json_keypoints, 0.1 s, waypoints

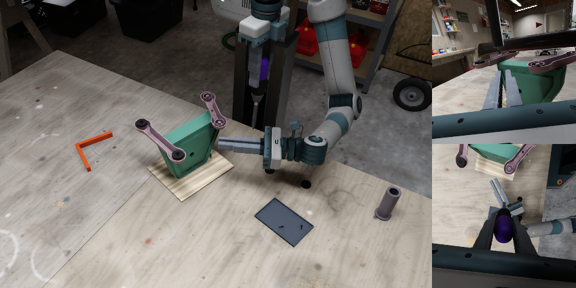R 518 278 416, 1 0 -100, -99 15 0, 33. L 559 202 186, 44 -90 1, -90 -44 0, 8. Base. Camera 1257 616 976, -61 -38 -70, -53 85 0
{"right": {"points": [517.5, 278.2, 535.8, 544.3, 274.4, 416.0, 492.1, 282.3, 415.7]}, "left": {"points": [506.5, 309.5, 185.0, 546.4, 195.4, 185.9, 571.5, 207.7, 185.8]}, "base": [0.0, 0.0, 0.000]}

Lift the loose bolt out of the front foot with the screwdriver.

{"right": {"points": [517.4, 277.5, 537.2, 539.3, 274.4, 417.4, 496.8, 280.8, 417.1]}, "left": {"points": [507.2, 310.4, 186.1, 545.8, 195.8, 186.1, 571.9, 208.3, 186.1]}, "base": [0.1, 0.3, 0.000]}
